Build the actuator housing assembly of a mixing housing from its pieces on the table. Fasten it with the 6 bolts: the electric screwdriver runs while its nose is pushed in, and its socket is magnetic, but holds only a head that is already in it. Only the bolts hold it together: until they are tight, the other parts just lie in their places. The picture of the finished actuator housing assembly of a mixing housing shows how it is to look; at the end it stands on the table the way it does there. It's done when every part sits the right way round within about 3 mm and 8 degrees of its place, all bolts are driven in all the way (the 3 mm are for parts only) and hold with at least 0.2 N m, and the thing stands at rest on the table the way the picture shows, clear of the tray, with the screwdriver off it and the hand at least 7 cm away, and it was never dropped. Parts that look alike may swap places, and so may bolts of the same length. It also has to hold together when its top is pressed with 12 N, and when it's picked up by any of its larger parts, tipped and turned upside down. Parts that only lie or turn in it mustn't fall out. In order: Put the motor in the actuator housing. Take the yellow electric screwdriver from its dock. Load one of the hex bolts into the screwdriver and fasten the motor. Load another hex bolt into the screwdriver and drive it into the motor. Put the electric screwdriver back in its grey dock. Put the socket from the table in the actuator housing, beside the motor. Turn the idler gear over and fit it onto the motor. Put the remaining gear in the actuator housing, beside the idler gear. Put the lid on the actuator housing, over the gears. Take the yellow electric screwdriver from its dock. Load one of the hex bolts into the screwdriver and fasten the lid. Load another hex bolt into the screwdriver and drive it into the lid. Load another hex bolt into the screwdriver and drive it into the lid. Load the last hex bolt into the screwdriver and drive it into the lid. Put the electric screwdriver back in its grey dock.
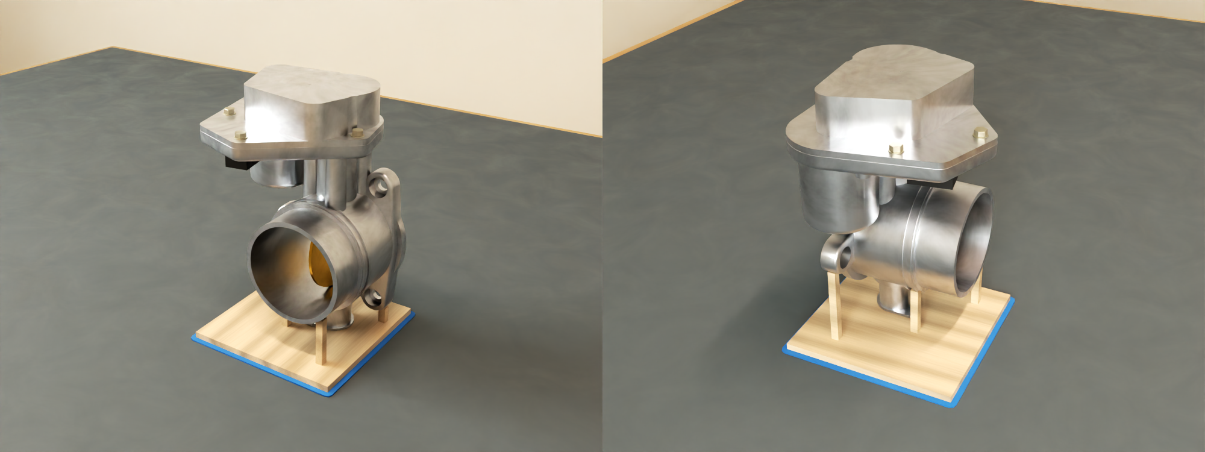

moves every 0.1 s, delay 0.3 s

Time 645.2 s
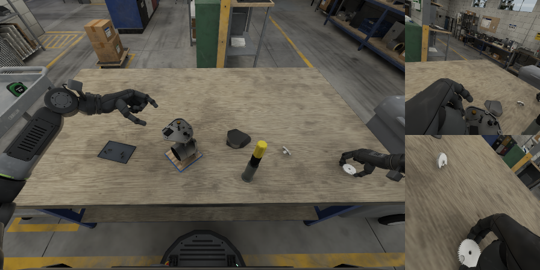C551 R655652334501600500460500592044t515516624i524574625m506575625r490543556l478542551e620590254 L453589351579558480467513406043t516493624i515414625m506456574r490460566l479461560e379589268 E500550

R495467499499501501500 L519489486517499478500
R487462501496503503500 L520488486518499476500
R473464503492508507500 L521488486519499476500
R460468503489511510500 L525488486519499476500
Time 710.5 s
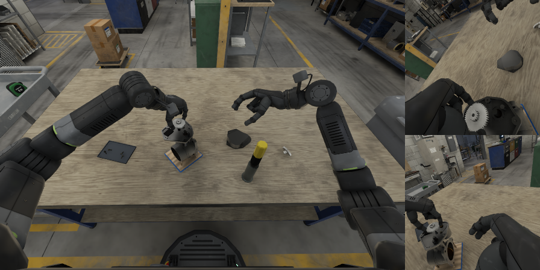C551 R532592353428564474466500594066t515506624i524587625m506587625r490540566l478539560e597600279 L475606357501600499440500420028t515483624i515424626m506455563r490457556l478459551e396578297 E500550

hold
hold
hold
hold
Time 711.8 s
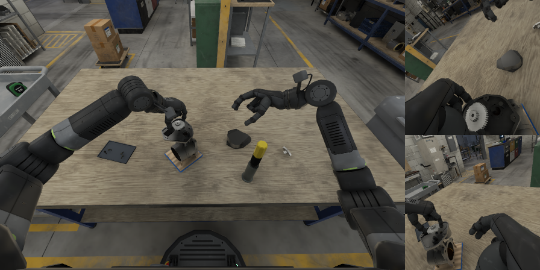C551 R532592354428564474466500594066t515506624i524587625m506587625r490540566l478539560e597600279 L474609357503600500439502421028t515483624i515425626m506455563r490457556l478459551e395579295 E500550

L500505499
L500505499
L500504499
hold
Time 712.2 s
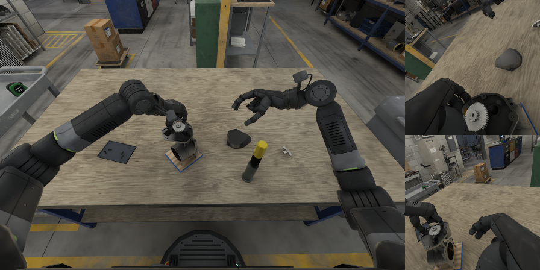C551 R532592353428564474466500594066t515506624i524587625m506587625r490540566l478539560e598600279 L474612357503600500439501421028t515483624i515424626m506455563r490457556l478459551e395581294 E500550

hold
hold
hold
hold
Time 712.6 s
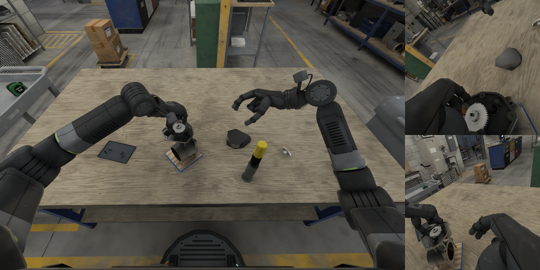C551 R532592354428564474466500594066t515506624i524587625m506587625r490540566l478539560e598600279 L475613357503600500439502421028t515483624i515425626m506455563r490457556l478459551e395581294 E500550

Lt500487498i501512498
Lt500496500i500504500
Lt500501500i500499500
Lt500501500i500499500
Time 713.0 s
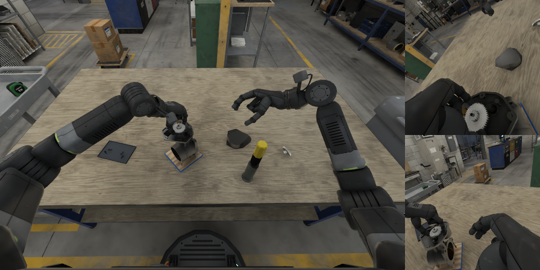C551 R532592354428564474466500594066t515506624i524587625m506587625r490540566l478539560e598600279 L475613357503600500439502421028t515483624i515425626m506455563r490457556l478459551e395581294 E500550

Lt500501500i500498500
Lt500502500i500497500
Lt500505500i500493500m500501502r500501502l500501502
Lt500504500i500493500m500501506r500500504
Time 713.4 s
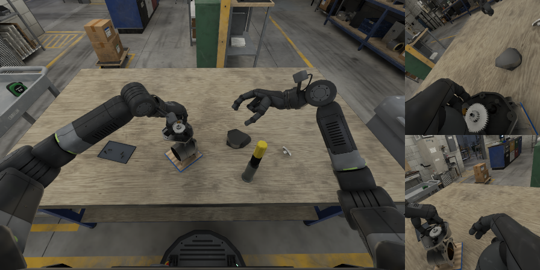C551 R532592354428564474466500594066t515506624i524587625m506587625r490540566l478539560e597600279 L475613357503600500439502421031t515486624i515423626m506455563r490457556l478459551e395581294 E500550

Lt500501500i500494500m500502507r500501503l500502505
Li500499500m500501507r500502506l500501503
Li500501500m500500505
Lr500501505l501500502
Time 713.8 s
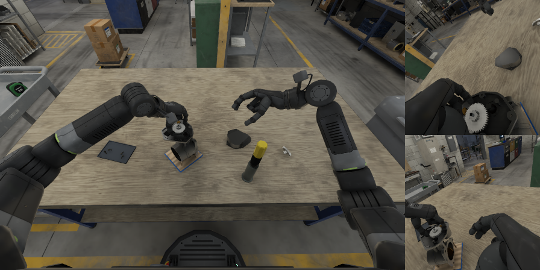C551 R532592354428564474466500594066t515506624i524587625m506587625r490540566l478539560e597600279 L474613357503600500439501421037t515489624i515417626m506456567r490458559l478460553e395581294 E500550

L500498499m500499502r500500502
L500493499r500500502
L500485499l500500502
L500477499
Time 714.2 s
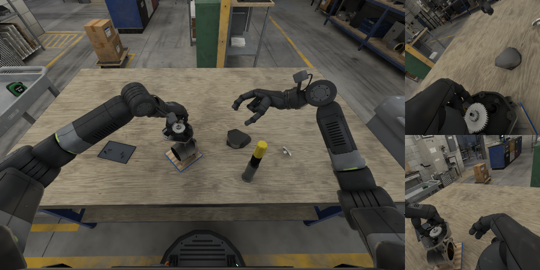C551 R532592353428564474466500594066t515506624i524587625m506587625r490540566l478539560e598600279 L474613357503600500439501421037t515489624i515417626m506457573r490460564l478461556e395581294 E500550

L500473499
L500474499
L501480499
L500488499
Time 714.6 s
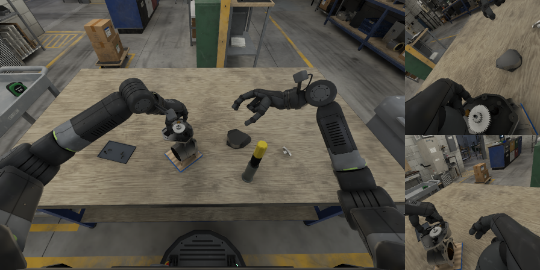C551 R532592353428564474466500594066t515506624i524587625m506587625r490540566l478539560e598600279 L474608357503600500439501421037t515489624i515417626m506456574r490460566l478461559e395578295 E500550

hold
L499498499
hold
hold
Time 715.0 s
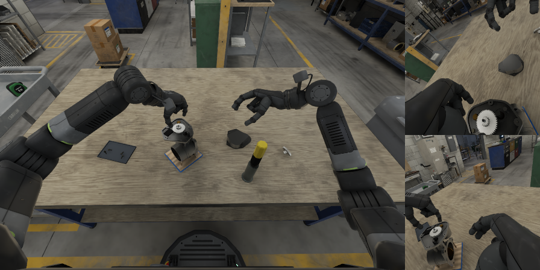C551 R532592353428564474466500594066t515506624i524587625m506587625r490540566l478539560e598600279 L475601357503600500439501421037t515489624i515417626m506456574r490460566l478461559e396576297 E500550

hold
hold
hold
L500499499
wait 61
Ri500501500
Rt500498501i499504501m500494499
Rt500492501i496510501m499475489
Rt500486500i494514499m499463471
Rt500486498i493513497m500467458
Rt500491498m501483467
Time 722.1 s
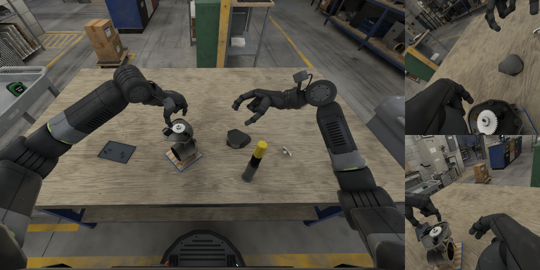C551 R532592353428564474466500594067t515504625i523590626m506583624r490540566l478539560e598600279 L475601357503600500439501421037t515489624i515417626m506456574r490460566l478461559e396576297 E500550

Rm501495484
Rm500498493
Rm500500495
hold
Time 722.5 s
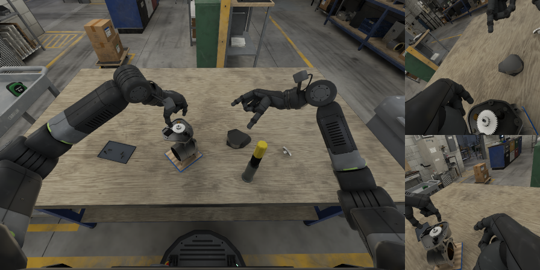C551 R532592353428564474466500594071t515489623i516605624m506544580r490540566l478539560e598600279 L475601357503600500439501421037t515489624i515417626m506456574r490460566l478461559e396576297 E500550

hold
hold
hold
hold
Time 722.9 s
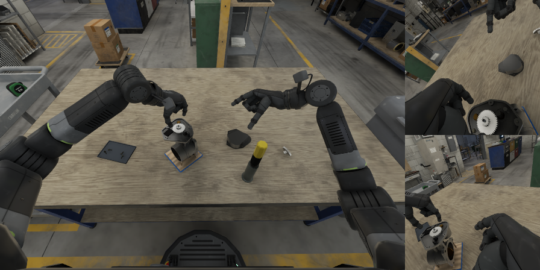C551 R532592353428564474466500594072t515488623i516605623m506544574r490540566l478539560e598600279 L475601357503600500439501421037t515489624i515417626m506456574r490460566l478461559e396576297 E500550

R500499499t500501501i499494502
R506503500500500499500t500507501i499486502
R514508500500500498500t500512501i500483501
R525515501500500497500t500514501i500488500
R534520501500499496500i500497500
R541525502500499495500i500497500
R544527502500499495500t500503498
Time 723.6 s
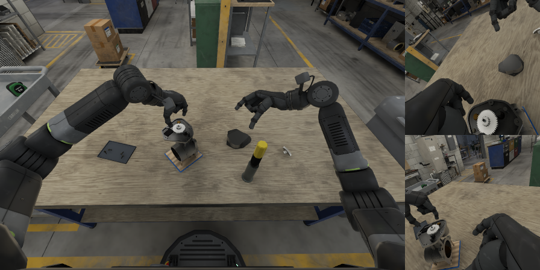C551 R535594354429566474466501594055t515496624i515589625m506544574r490540566l478539560e599600278 L475601357503600500439501421037t515489624i515417626m506456574r490460566l478461559e396576297 E500550

R545528503500499494500t500499500i500496500
R546528504500499494500t501512500i501486499m500500498r500500498l500500498
R546529505499499494500t501523498i502477497m500500497r500500497l501500497
R546529505499499494500t500502500i500504500m500500501r500500501l501500500
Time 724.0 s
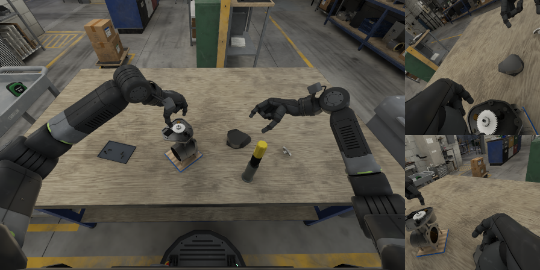C551 R553606355434570472465503593044t515505624i515585625m506544574r490540566l478539560e604598273 L475601357503600500439501421037t515489624i515417626m506456574r490460566l478461559e396576297 E500550

R546529504500499494500m500500502r500500502l500500502
R547529502500499494500l500500502
R547529502500499494500
R547530503500499494500
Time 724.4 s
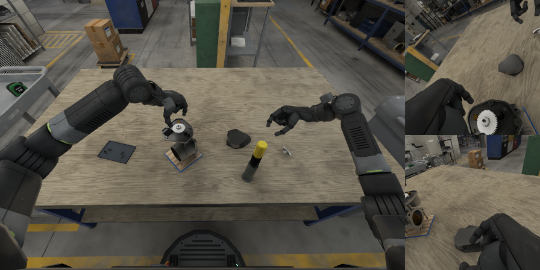C551 R572618357440575471463507593034t515513625i515580625m506544574r490540566l479539559e607596273 L475601357503600500439501421037t515489624i515417626m506456574r490460566l478461559e396576297 E500550

R545531504500499494500
R543532503500499494500
R533534502500500495500
R519535501500500496500
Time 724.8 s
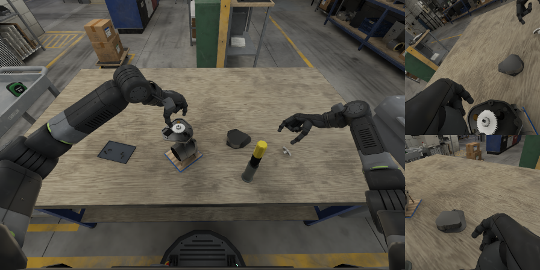C551 R590630358446578470463510592040t515509625i515584625m506544574r490540566l479539560e607592277 L475601357503600500439501421037t515489624i515417626m506456574r490460566l478461559e396576297 E500550

R508532500
R502524499
R500514499
hold
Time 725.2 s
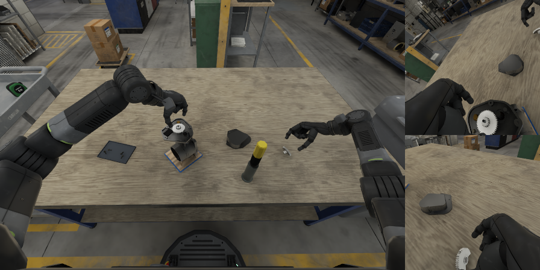C551 R600643359450581469463512592040t515509625i515584625m506544574r490540566l479539560e604589283 L475601357503600500439501421037t515489624i515417626m506456574r490460566l478461559e395576297 E500550

R500500499
hold
hold
R499498499
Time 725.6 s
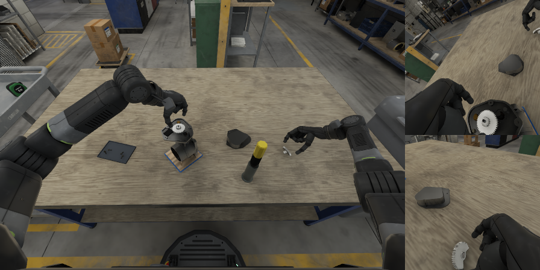C551 R600647359450581469463512592040t515509625i515584625m506544574r490540566l479539560e603589285 L475601357503600500439501421037t515489624i515417626m506456574r490460566l478461559e395576297 E500550

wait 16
R499499499
R496502497
R493505495501501500500
R492508494
R493508495
R494507496
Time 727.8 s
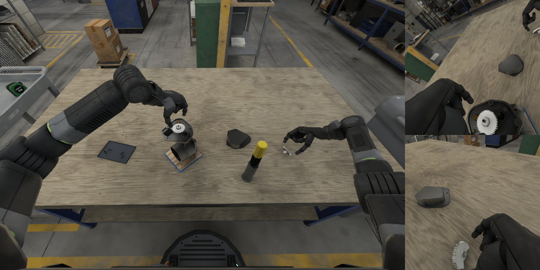C551 R599649358450581469463512592040t515509625i515584625m506544574r490540566l479539560e603591283 L475601357503600500439501421037t515489624i515417626m506456574r490460566l478461559e396576297 E500550

R494506496
hold
hold
R499499499
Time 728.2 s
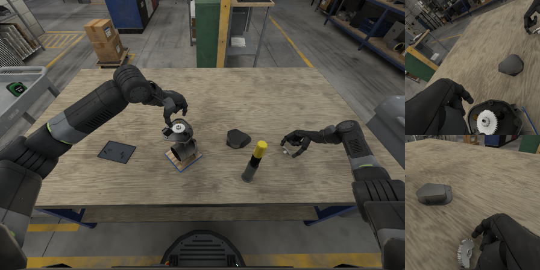C551 R597652357450581470464511592040t515509625i515584625m506544574r490540566l479539560e603594281 L475601357503600500439501421037t515489624i515417626m506456574r490460566l478461559e396576297 E500550

Rt500502500i500497500
Rt500505500i500495500
Ri500495500
Rt500504500i500495500
Rt500503500i500495500
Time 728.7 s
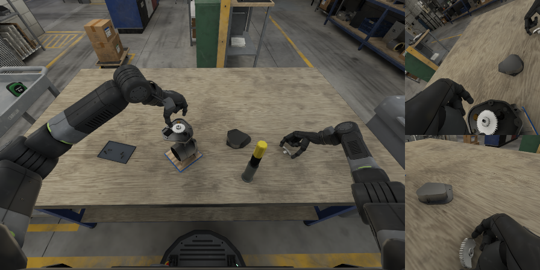C551 R596652357450581470464511592038t515510625i515583625m506544574r490540566l479539560e603594280 L475601357503600500439501421037t515489624i515417626m506456574r490460566l478461559e396576297 E500550

Rt500503500i500495500
Rt500500499i500499500
Rt501508499i501493499m500500499r500500499l500500499
Rt501516498i501485498m500500497r500500497l500500497
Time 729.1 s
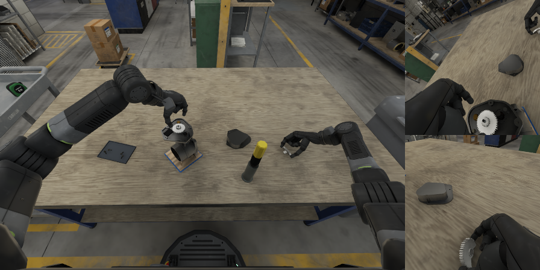C551 R596652357450581470464511592031t515514625i515577625m506544574r490540566l479539560e603594280 L475601357503600500439501421037t515489624i515417626m506456574r490460566l478461559e396576297 E500550

Rt502520497i502481496l501500497
Rt501519497i502481496m500500497r500500497
Rt501522496i502479495m500500497r500500497l501501497
Rm500500497
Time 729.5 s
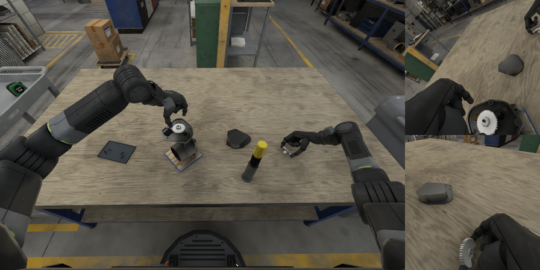C551 R596652357450581470464511592029t515516624i515576625m506544572r490540564l479539558e603594280 L475601357503600500439501421037t515489624i515417626m506456574r490460566l478461559e396576297 E500550

Rm500500497r500500497l500500498
Rm500500497r500500497l500500498
Rm500500497l500500498
Rm501500497r500501498l500501498
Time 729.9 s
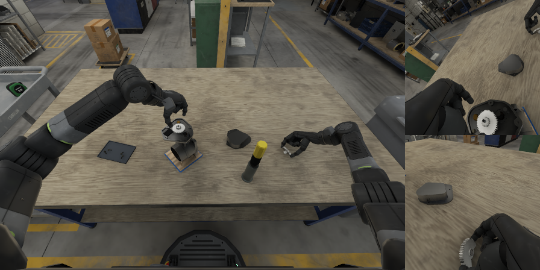C551 R596652357450581470464511592029t515516624i515575625m506544568r490540560l479540554e603594280 L475601357503600500439501421037t515489624i515417626m506456574r490460566l478461559e396576297 E500550

Rm501500497r500501498
Rm500501498
Rr499501499l500501499
Rm500501499
